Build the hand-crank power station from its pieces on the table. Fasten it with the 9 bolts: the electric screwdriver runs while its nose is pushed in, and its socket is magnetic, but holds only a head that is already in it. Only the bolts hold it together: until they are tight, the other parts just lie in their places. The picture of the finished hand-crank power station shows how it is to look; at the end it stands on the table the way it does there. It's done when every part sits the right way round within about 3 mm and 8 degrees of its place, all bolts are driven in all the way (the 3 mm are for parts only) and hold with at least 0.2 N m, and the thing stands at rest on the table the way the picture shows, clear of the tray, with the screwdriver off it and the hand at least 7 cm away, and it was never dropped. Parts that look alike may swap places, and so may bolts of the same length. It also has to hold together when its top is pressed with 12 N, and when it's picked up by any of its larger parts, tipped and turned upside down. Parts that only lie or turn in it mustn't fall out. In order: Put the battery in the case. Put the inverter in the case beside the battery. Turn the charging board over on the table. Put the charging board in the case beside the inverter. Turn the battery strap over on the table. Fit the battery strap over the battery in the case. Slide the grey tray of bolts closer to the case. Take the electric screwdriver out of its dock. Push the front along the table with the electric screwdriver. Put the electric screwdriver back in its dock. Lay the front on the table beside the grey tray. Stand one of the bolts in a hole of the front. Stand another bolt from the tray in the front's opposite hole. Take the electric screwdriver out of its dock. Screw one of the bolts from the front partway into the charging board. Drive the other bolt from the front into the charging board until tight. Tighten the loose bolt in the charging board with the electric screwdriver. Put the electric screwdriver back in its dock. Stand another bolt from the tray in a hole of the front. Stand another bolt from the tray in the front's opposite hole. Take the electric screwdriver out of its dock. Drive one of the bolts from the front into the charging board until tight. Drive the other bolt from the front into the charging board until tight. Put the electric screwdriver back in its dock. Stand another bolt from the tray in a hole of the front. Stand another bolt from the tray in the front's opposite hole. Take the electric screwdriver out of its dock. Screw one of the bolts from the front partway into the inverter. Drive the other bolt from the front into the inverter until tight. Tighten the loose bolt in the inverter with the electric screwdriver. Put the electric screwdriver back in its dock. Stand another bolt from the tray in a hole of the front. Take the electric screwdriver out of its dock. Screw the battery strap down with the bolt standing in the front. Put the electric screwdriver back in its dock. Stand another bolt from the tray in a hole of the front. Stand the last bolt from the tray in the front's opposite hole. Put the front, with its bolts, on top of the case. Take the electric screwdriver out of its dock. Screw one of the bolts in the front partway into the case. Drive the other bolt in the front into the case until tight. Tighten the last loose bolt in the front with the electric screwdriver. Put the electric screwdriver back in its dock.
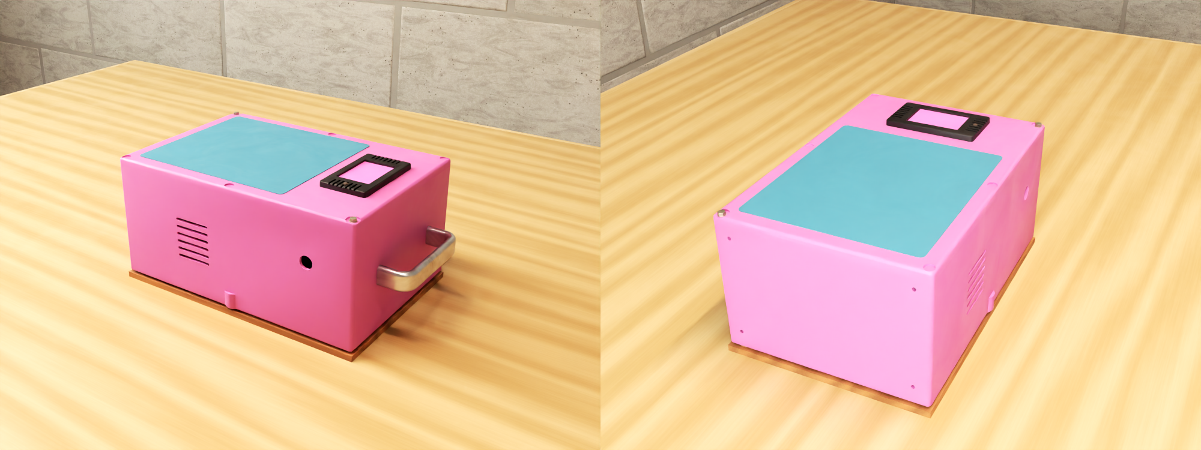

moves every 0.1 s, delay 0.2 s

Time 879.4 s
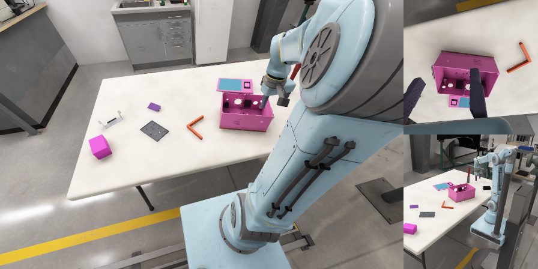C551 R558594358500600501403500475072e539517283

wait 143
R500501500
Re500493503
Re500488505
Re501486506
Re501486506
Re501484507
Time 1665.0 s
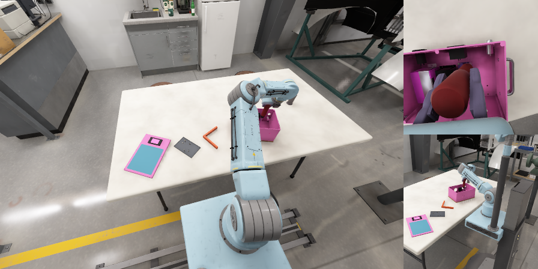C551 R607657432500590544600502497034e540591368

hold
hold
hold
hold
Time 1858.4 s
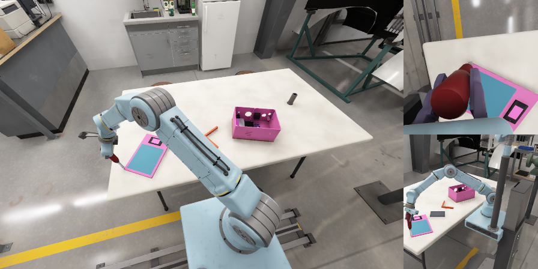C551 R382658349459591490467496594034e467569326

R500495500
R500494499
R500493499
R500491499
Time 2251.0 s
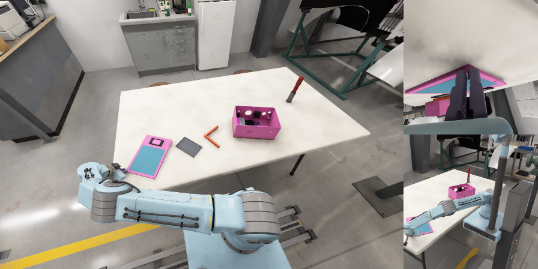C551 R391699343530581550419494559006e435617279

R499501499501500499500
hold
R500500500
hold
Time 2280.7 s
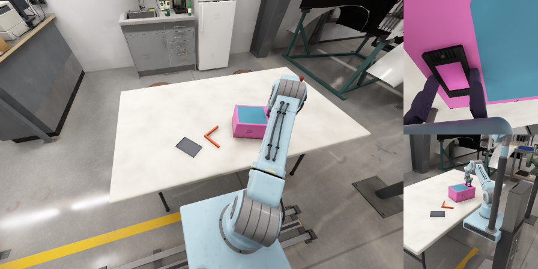C551 R606668422500600500400500509047e574581357

R500501501
R500501501
R499502500
R500499500
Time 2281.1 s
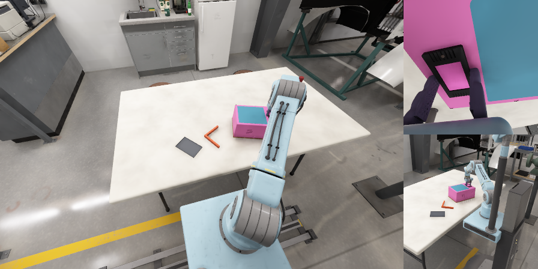C551 R606669423500600500400500509047e574581357

R500499500
hold
hold
hold
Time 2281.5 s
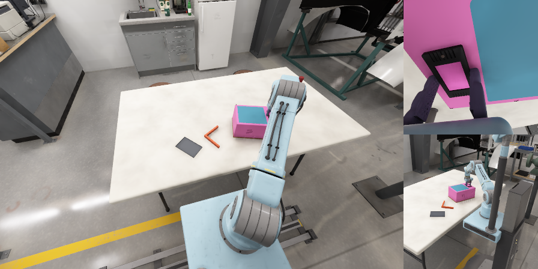C551 R606669423500600500400500509047e574581357

hold
hold
hold
hold
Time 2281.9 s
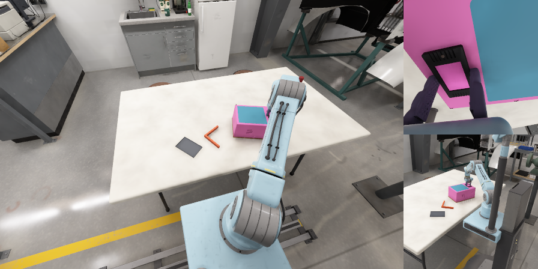C551 R606668423500600500400500509047e574581357

R499500499500500500515
R499500499500500500509
hold
hold
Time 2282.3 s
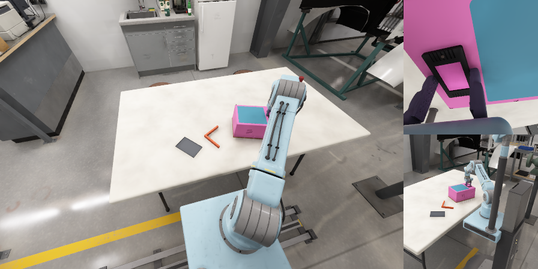C551 R606668423500600500400500509063e574581357

R500499500
R500496500
R499492500
R499488500
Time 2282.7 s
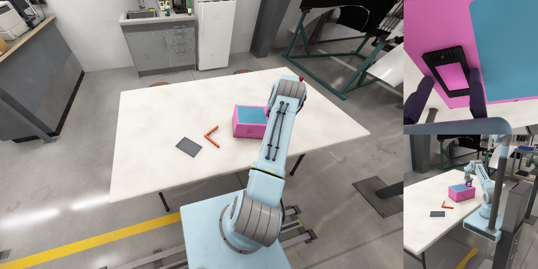C551 R606668422500600500400500509057e574581357

R499486500
R500486500
R500488500
R500493500
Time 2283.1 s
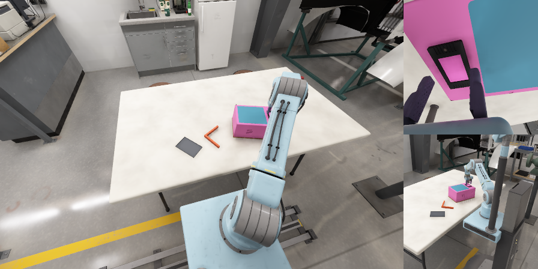C551 R606662423500600500400500509057e573577356

R500498499
hold
hold
hold
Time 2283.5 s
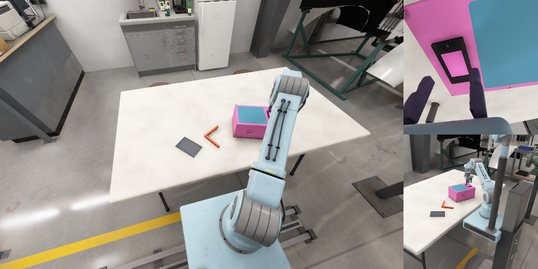C551 R606660422500600500400500509057e573576355

hold
hold
hold
hold
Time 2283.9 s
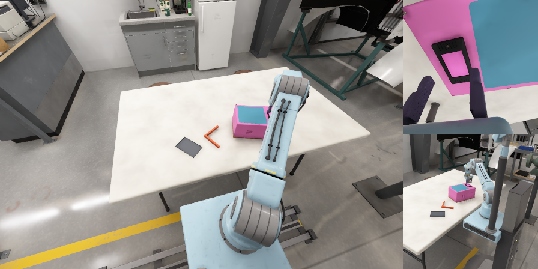C551 R606660422500600500400500509057e573576355

hold
hold
hold
hold
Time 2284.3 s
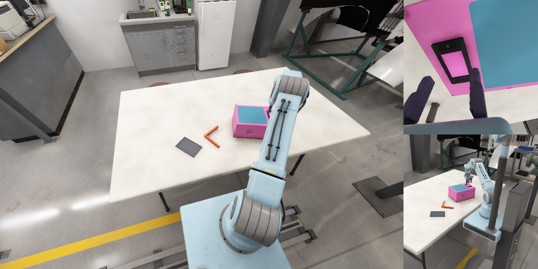C551 R606660422500600500400500509057e573576355

hold
hold
hold
hold
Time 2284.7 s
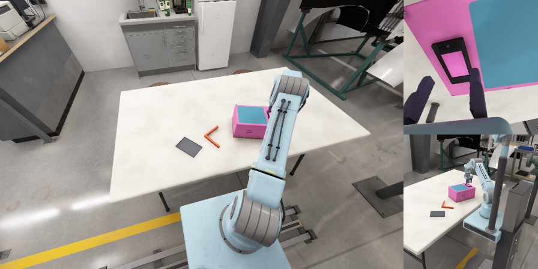C551 R606660422500600500400500509057e573576355

hold
hold
hold
hold
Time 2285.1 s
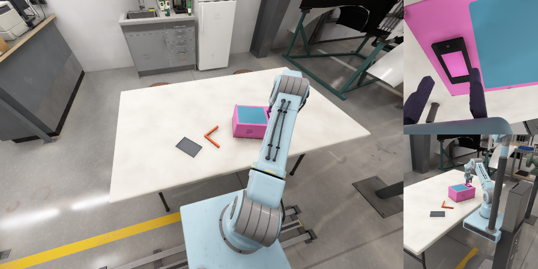C551 R606660422500600500400500509057e573576355

hold
hold
hold
hold
